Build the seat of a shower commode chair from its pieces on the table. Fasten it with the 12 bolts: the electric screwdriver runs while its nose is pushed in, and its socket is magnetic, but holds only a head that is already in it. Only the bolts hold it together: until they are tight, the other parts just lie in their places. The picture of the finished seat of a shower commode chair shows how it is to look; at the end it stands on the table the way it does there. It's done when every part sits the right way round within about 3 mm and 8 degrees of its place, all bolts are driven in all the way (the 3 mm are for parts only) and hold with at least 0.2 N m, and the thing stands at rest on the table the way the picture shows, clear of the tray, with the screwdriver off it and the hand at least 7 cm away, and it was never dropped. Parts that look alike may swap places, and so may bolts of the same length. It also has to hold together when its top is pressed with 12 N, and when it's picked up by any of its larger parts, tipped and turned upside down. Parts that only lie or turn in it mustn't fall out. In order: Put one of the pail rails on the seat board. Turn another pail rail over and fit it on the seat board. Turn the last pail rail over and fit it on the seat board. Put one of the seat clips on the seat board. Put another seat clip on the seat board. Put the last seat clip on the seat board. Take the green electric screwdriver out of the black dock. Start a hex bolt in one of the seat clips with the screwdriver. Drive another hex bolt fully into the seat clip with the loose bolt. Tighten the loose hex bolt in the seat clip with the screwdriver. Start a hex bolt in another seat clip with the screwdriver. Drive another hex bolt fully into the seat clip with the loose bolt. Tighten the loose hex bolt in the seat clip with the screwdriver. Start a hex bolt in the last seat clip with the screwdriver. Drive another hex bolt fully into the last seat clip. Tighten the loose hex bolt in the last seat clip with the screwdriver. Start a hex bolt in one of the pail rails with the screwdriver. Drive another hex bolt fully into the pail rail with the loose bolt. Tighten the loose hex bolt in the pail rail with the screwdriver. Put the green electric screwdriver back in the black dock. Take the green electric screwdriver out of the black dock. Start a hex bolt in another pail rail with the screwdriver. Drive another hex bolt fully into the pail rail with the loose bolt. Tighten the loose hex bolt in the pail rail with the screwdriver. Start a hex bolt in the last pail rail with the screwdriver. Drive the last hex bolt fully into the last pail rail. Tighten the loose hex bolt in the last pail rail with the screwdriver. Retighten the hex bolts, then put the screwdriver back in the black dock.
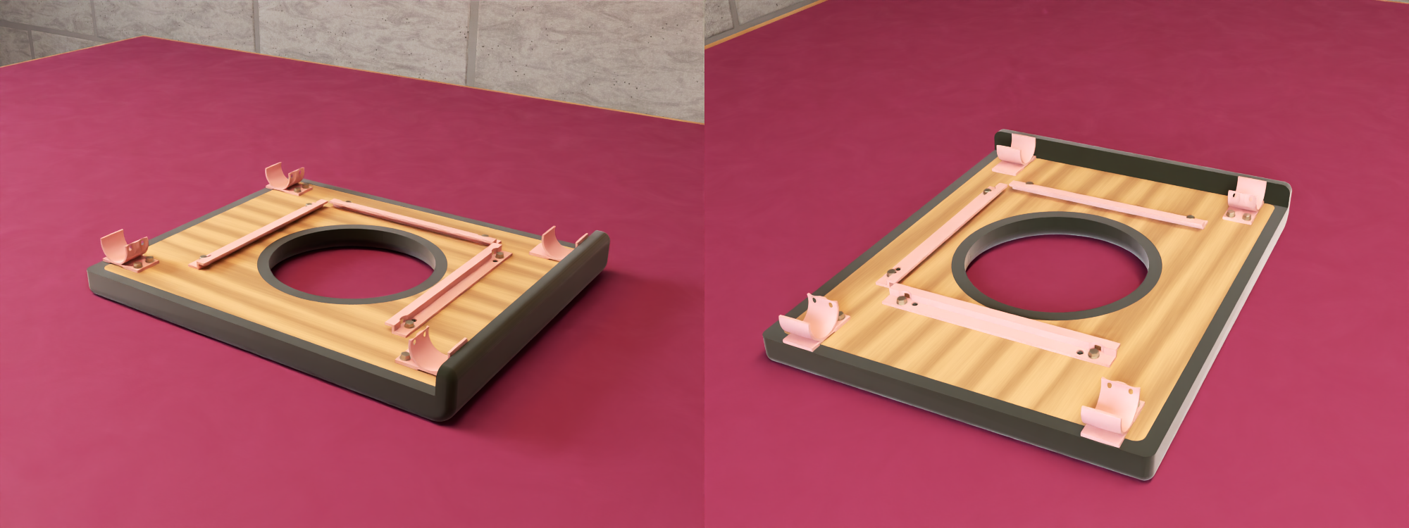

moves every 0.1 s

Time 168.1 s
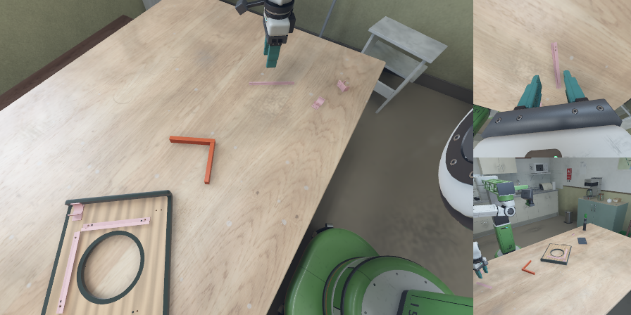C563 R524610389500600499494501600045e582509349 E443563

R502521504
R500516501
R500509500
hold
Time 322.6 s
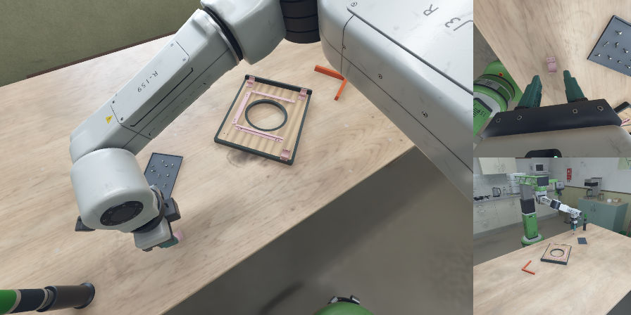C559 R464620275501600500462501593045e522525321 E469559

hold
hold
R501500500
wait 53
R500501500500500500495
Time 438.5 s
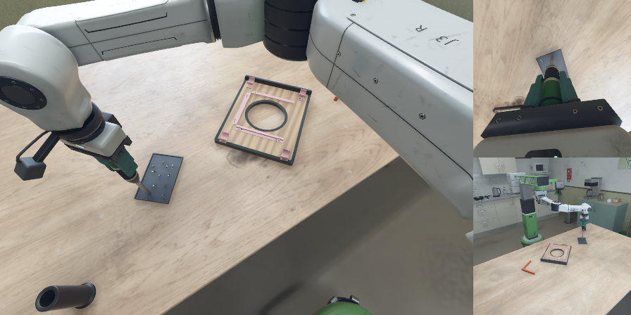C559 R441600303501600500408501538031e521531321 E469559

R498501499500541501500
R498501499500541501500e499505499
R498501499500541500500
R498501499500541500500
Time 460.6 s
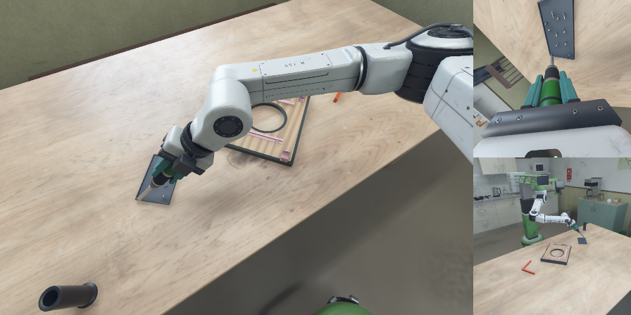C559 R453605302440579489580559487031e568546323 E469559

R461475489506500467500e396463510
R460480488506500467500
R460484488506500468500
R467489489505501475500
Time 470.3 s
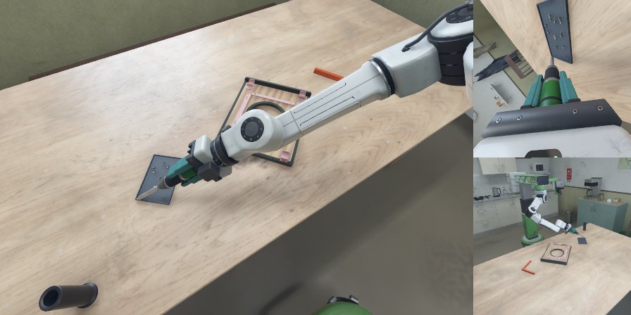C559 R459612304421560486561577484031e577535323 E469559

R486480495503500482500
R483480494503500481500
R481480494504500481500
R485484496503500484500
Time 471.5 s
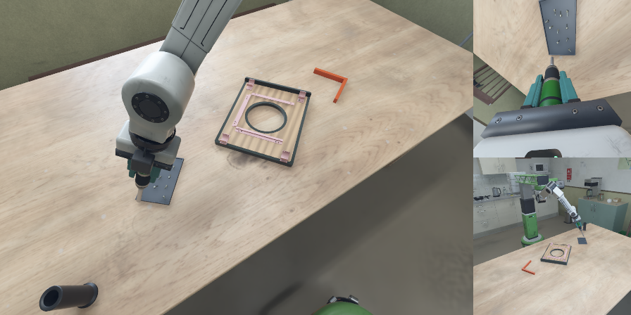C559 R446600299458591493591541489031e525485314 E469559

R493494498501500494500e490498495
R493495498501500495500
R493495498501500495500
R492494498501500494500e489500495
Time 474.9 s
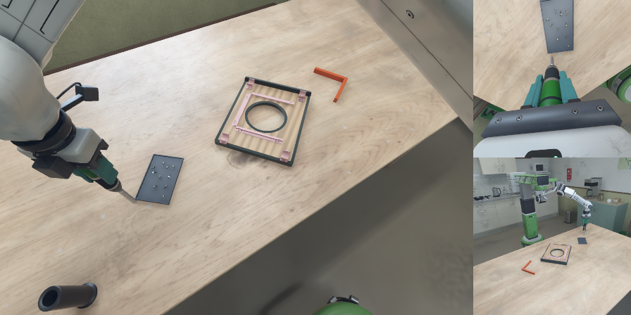C559 R429594295500600500600500490031e500493304 E469559

hold
hold
hold
hold
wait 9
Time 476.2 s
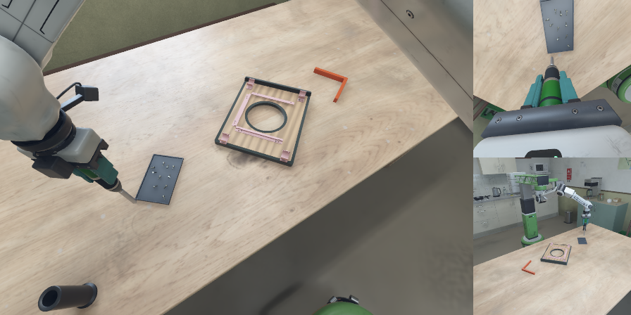C559 R429594295500600500600500490031e500493304 E469559

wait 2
R500498500
R500495500e502501503
R500489500
R501482501e508500506
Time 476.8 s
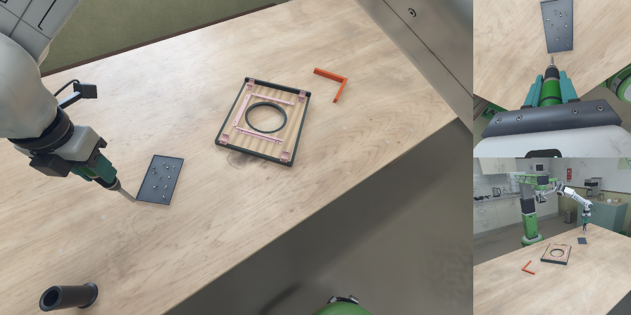C559 R429592295500600500600500490031e501494305 E469559

R502475501e513501509
R510477507500501500500e520503514
R520482514e527504518
R532491523e537510524
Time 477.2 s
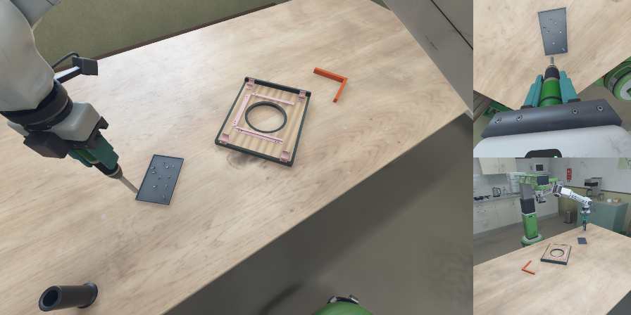C559 R435583299500600500599500490031e509494311 E469559

R540496528500501500500e545511525
R545499533500502500500
R546499534499502500500
R547499535499502499500
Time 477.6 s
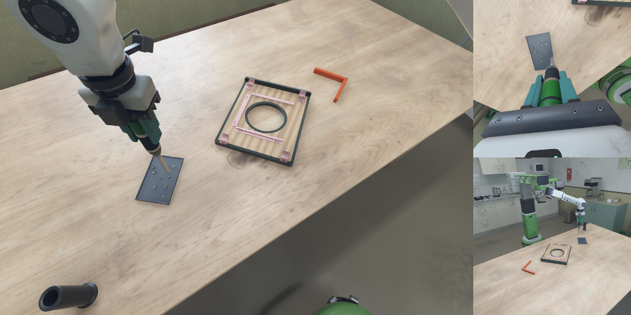C559 R454583313499600499599500487031e529496319 E469559

R548499535500502499500
R548498535500502500500
R548498534500502500500e548502505
R548498534e549510504
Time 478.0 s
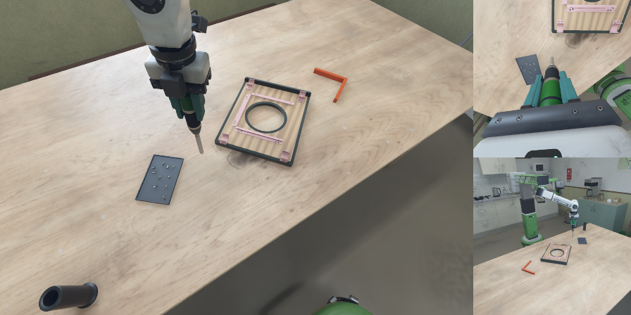C559 R475583328500600499599500484031e549496322 E469559

R548498534500502500500
R549499535
R548498536501502500500
R547499536
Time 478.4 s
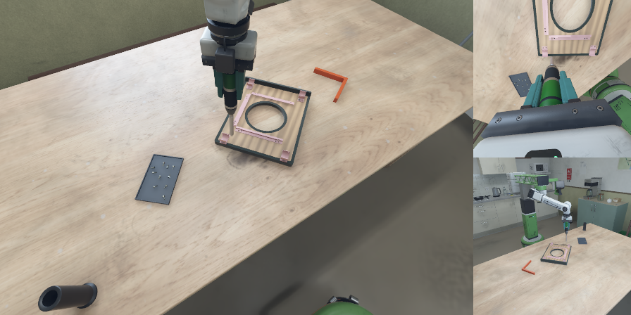C559 R495582343499600500598501482031e568498321 E469559

R547500535500502499500
R548500535500502499500
R548499534500502500500
R548499534500502500500
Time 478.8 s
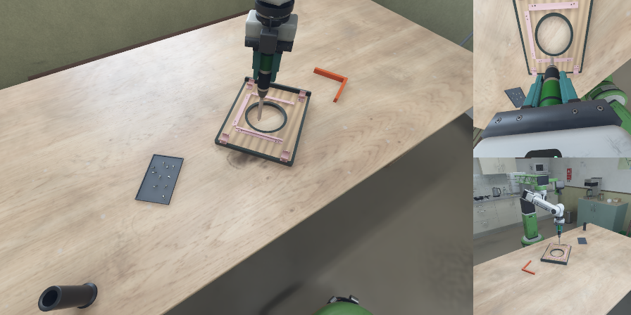C559 R516583358500600499598500479031e582499318 E469559

R547500534500502500500
R547499535500502500500
R548498535
R547498535501502500500
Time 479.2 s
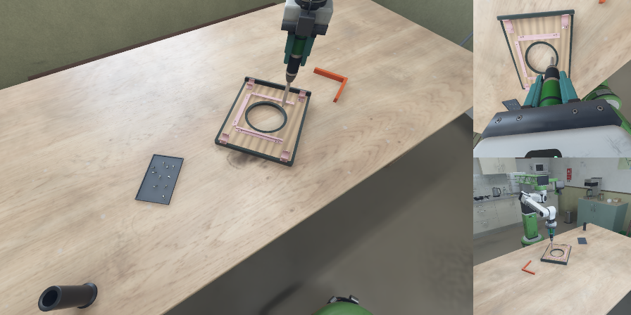C559 R536583373499600499597500477031e590503316 E469559

R545498534
R541499530500502500500
R535501525
R523507517501501499500
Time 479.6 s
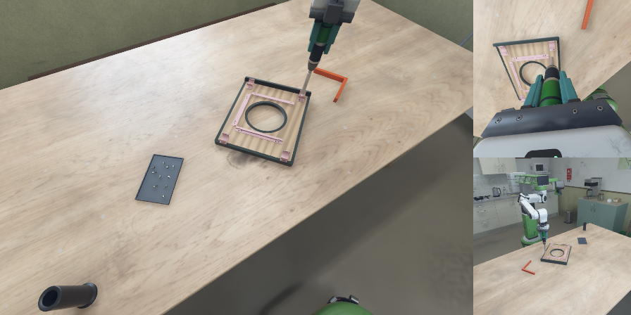C559 R552583385499600499597501474031e593508315 E469559

R512513509
R504510504
R501503501
hold
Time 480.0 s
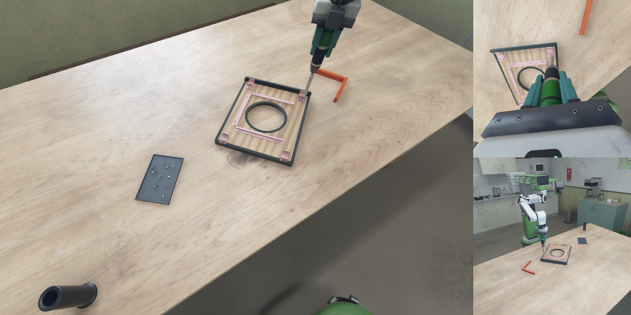C559 R554587387500600500597500474031e593511316 E469559

hold
hold
hold
hold
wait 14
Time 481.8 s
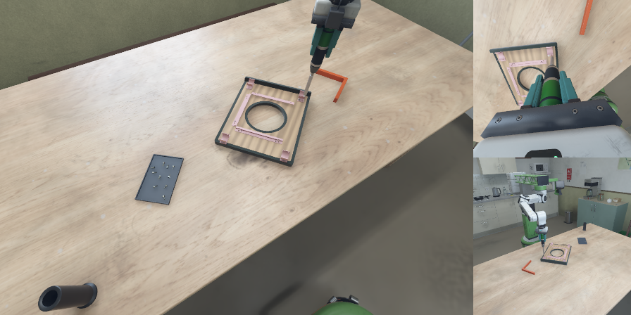C559 R554587387500600500597500474031e593511316 E469559

hold
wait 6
R500499500
R500500500
R500502500
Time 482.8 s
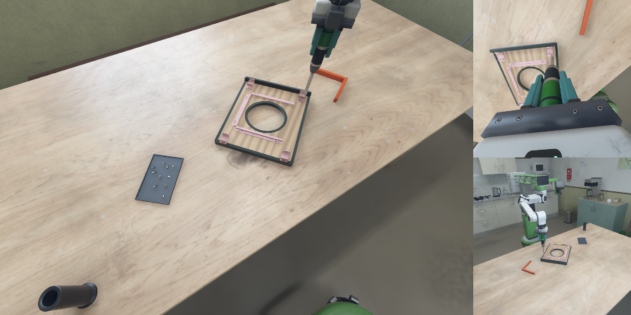C559 R554587387500600500597500474031e593511316 E469559

R500503499
R500504499
R501504500
R500505501
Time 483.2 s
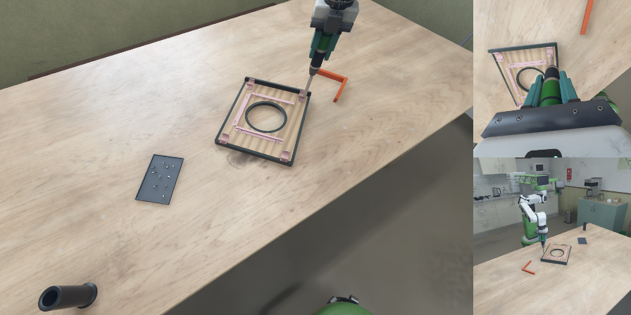C559 R554589386500600500597500474031e593512316 E469559

R500505501
R500504501
R500503500
R500502500
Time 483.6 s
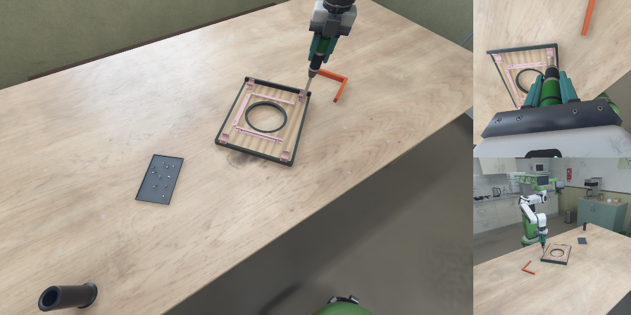C559 R554592387500600500597500474031e593514317 E469559

R500501500
R500500500
R500500500
R501501500
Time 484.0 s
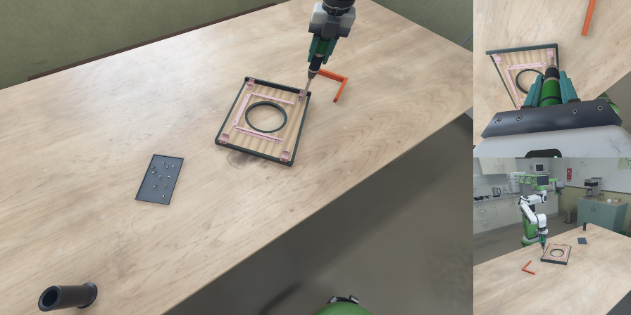C559 R554593387500600500597500474031e592514317 E469559

R501502500
R500503500
R500503500
R500502500
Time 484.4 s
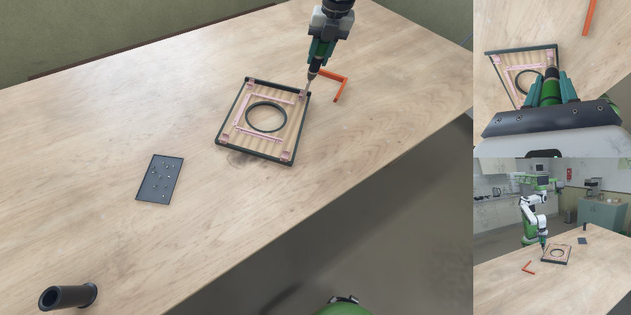C559 R554594387500600500597500474031e592515317 E469559

R500499500
hold
hold
hold
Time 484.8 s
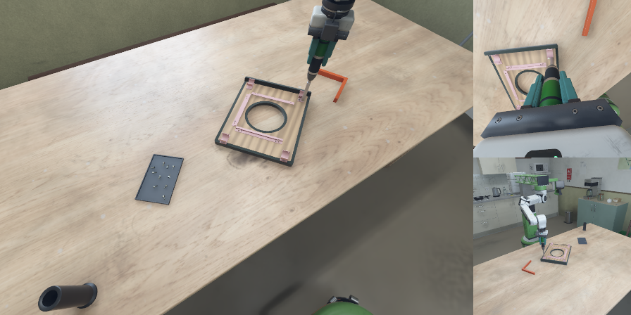C559 R554594387500600500597500474031e592515317 E469559

hold
hold
hold
hold
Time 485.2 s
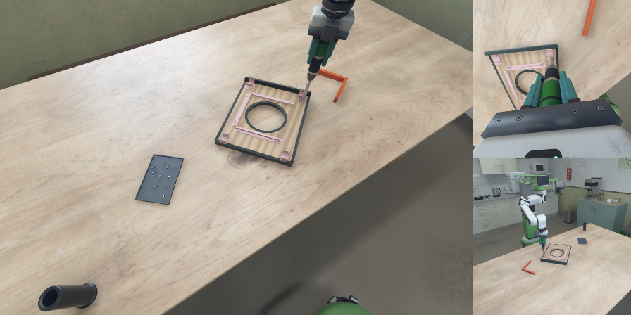C559 R554594387500600500597500474031e592515317 E469559

hold
hold
hold
R500499501
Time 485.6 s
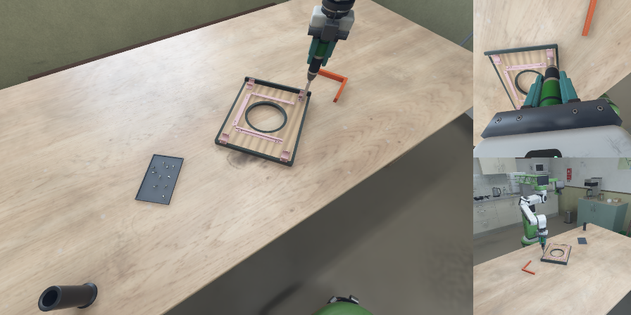C559 R554594387500600500597500474031e592515317 E469559

R500500502
R499500501
R498500498
R500500497
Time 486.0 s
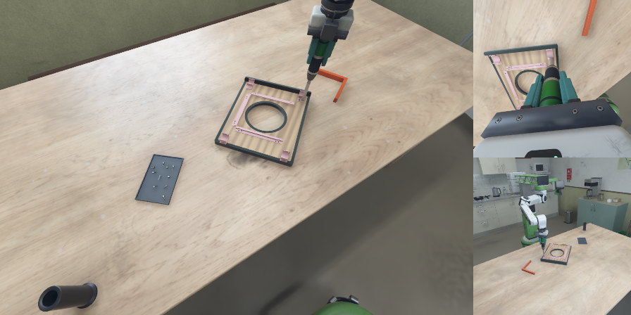C559 R554594387500600500597500474031e592515317 E469559

R503500499500500501500
R502500501
R498500501
R498500499
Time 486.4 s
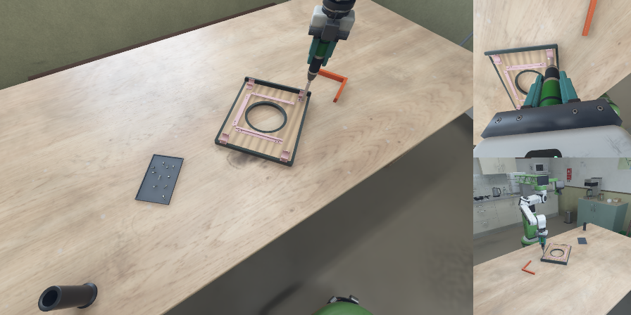C559 R554594387500600499597500474031e592515317 E469559

R501500497
R503500497
hold
R500502499
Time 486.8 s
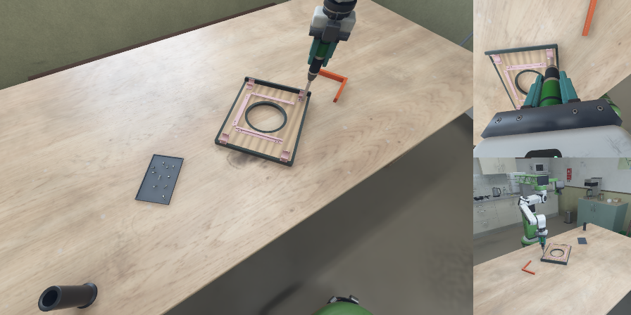C559 R555594387499600501597501474031e594515316 E469559

R500503500
R500504500
R500505500
R499505500
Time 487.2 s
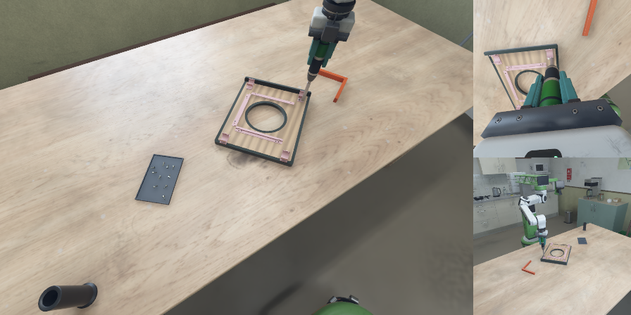C559 R554595387499600500597501474031e593516317 E469559

hold
hold
hold
R500504499
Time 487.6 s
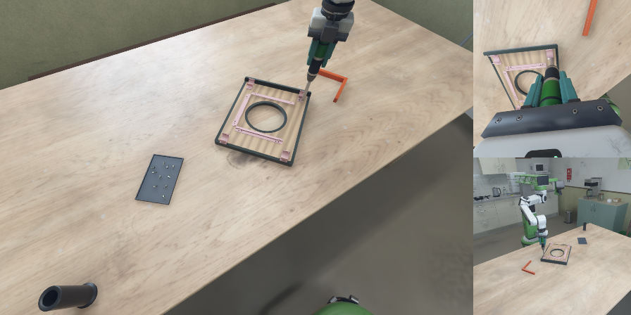C559 R554595387500600500597500474031e592516317 E469559

hold
hold
R500504500
hold
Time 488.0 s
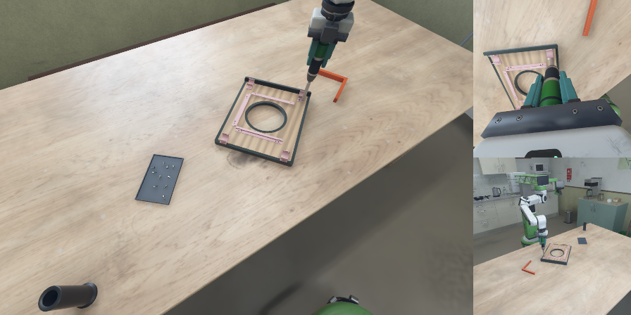C559 R554595387500600500597500474031e592516317 E469559

R499504499
hold
R500504499
hold
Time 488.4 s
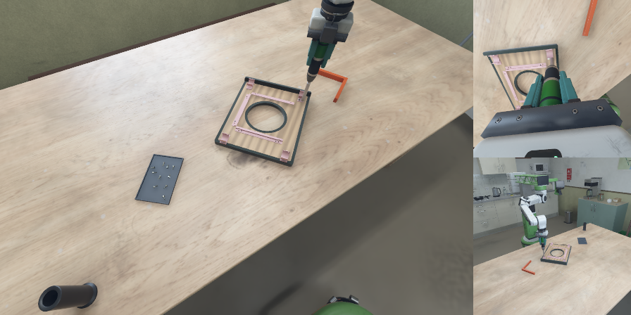C559 R554595387500600500597500474031e592516317 E469559

hold
hold
R499504500
hold
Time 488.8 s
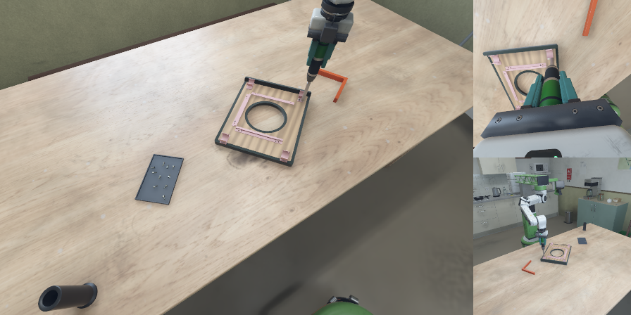C559 R554596387500600500597500474031e592516317 E469559

R500504499
R500504499
hold
hold
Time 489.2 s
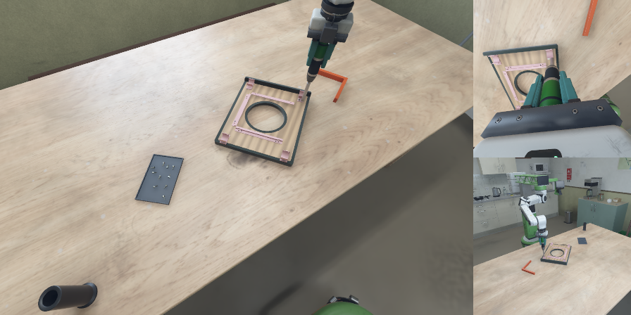C559 R554596387500600500597500474031e592516317 E469559

hold
hold
hold
R500504500
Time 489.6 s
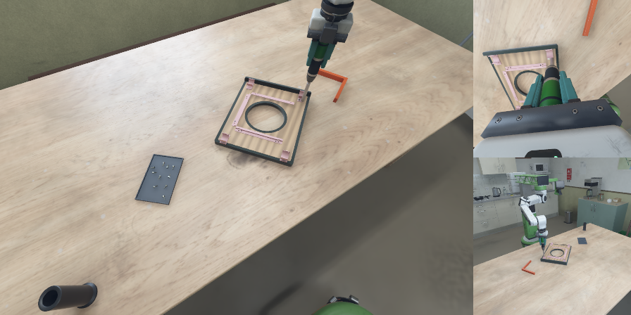C559 R554596387500600500597500474031e592516317 E469559

hold
hold
R500504499
hold
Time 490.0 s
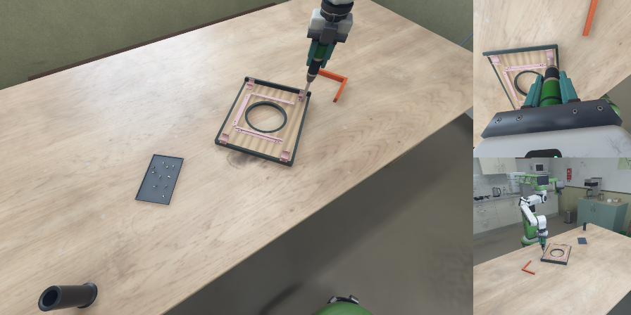C559 R554596387500600500597500474031e592516317 E469559

hold
hold
hold
hold
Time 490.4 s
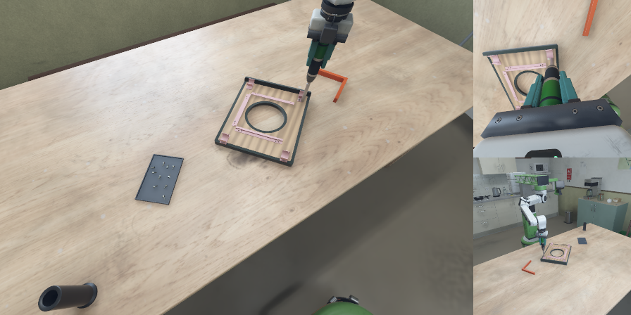C559 R554596387500600500597500474031e592516317 E469559

hold
hold
hold
hold
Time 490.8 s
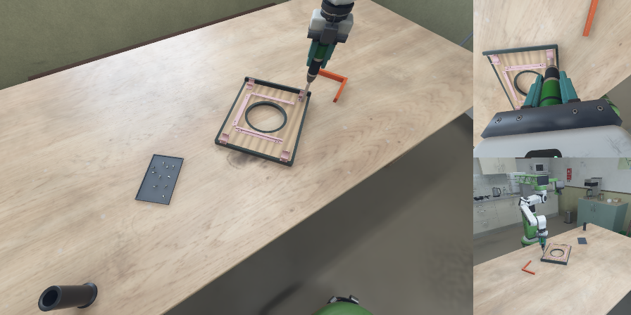C559 R554596387500600500597500475031e592516317 E469559

hold
hold
hold
hold
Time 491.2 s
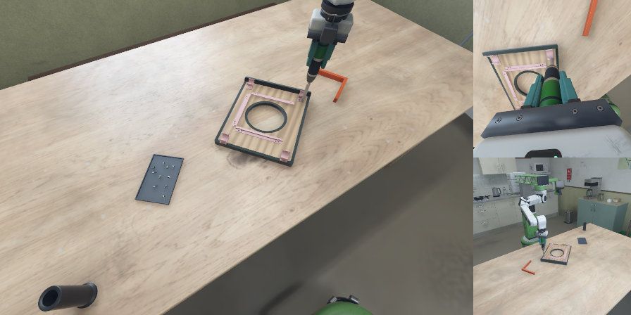C559 R554596387500600500597500474031e592516317 E469559

hold
hold
hold
hold
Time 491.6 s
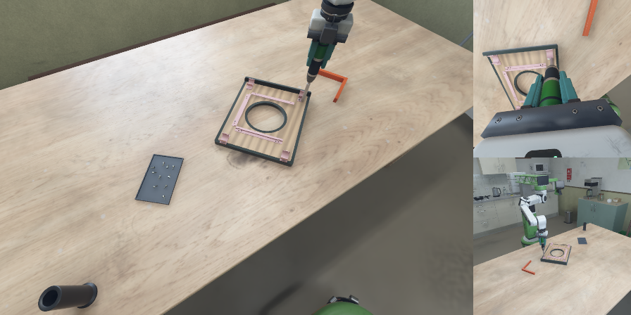C559 R554596387500600500597500474031e592516317 E469559

hold
hold
hold
hold
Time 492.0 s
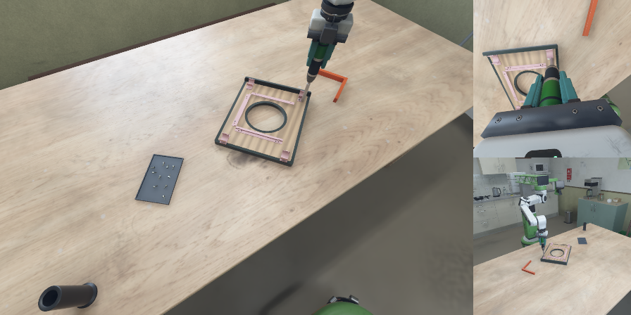C559 R554596387500600500597500474031e592516317 E469559

hold
hold
R500502500
R499500500500500500500
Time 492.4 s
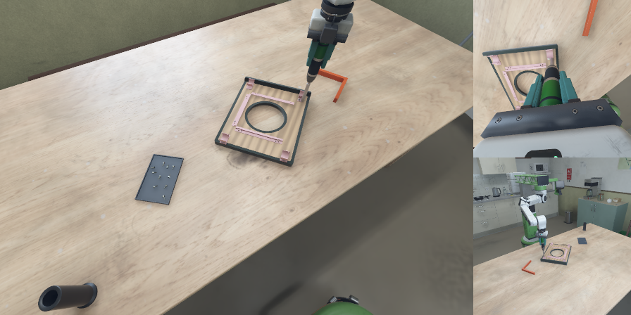C559 R554596387500600500597500474031e592516317 E469559

R495499497502500497500
R489499495504500492500
R482501491506500487500
R476504489508500483500
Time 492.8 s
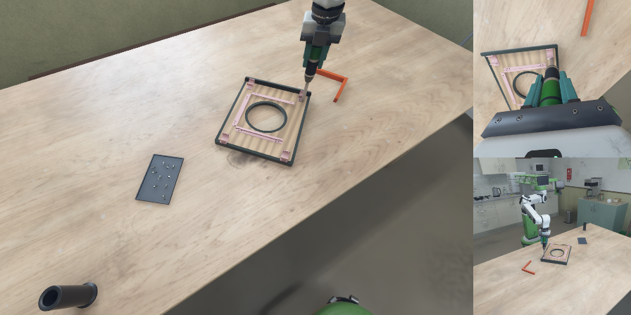C559 R550595385511599505596490474031e588511318 E469559

R473507487509500481500
R474510487509500480500
R479509489508500484500e464498509
R486507492506500489500e478507506
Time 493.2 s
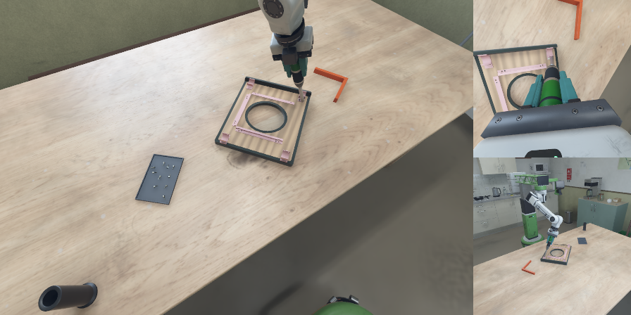C559 R540599380540590519590467471031e571505323 E469559

R492501496503500494500
R497495498
R501487501499500502500
R504482502499500505500
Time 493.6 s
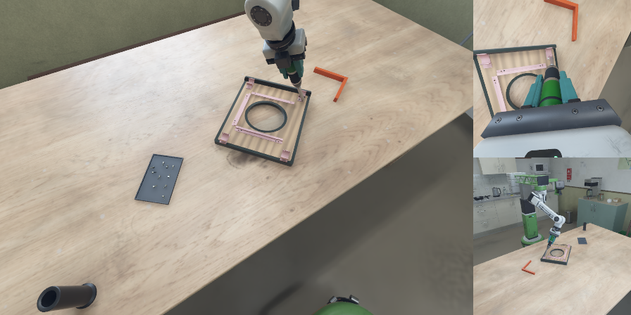C560 R543601380543588521588464470031e574509324 E469559

R510480505496500511500
R516481508493499517500
R522484511492499522500
R523488511492499523500
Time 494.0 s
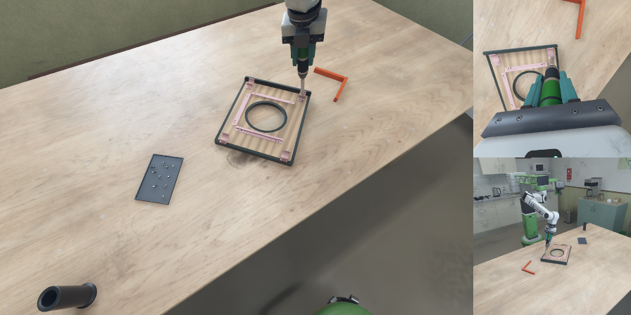C559 R544589382522597513595482473031e584504319 E469559

R521492510493500519500
R514495507495500513500
R507497503498500506500
R503498501500500502500
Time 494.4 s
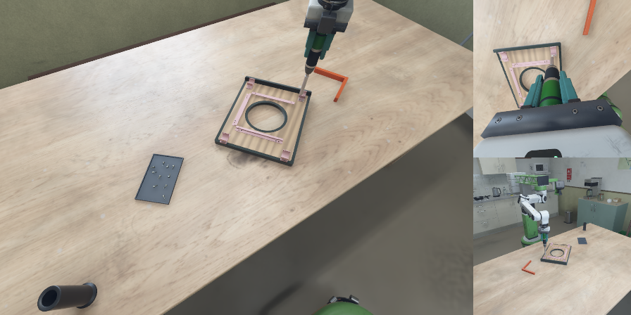C559 R550587385502600506597500474031e594510315 E469559

hold
hold
hold
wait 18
R500500500
